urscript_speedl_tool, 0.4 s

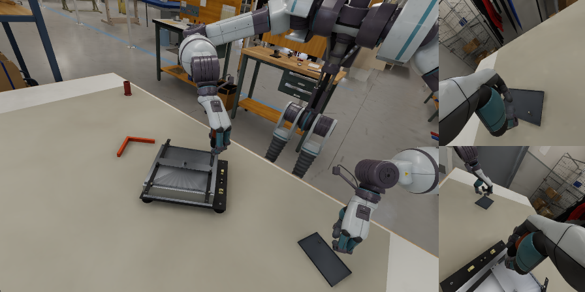R 53 437 577, 2 100 2, 37 1 -93, 22, tips 21 35 153, 34 76 154, 9 79 154. L 468 591 342, 0 100 -2, 39 2 92, 2, tips 24 -42 133, 27 -74 135, 9 -54 93. Base. Camera 652, 9 60 79, 99 -15 0

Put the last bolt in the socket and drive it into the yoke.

speedl(in_tool([0.000, 0.000, 0.000, 0.00, 0.00, 0.00]), a=5) # right
rq_move(241) # right
set_thumb([0.002, 0.000, 0.000]) # right
set_index([0.000, 0.000, 0.000]) # right
set_middle([0.000, 0.000, 0.000]) # right
speedl(in_tool([0.000, 0.000, 0.000, 0.00, 0.00, 0.09]), a=5) # left
rq_move(251) # left
set_thumb([0.000, 0.000, 0.000]) # left
set_index([0.000, 0.000, 0.000]) # left
set_middle([0.000, 0.000, 0.000]) # left
set_base([0.000, 0.000, 0.000])
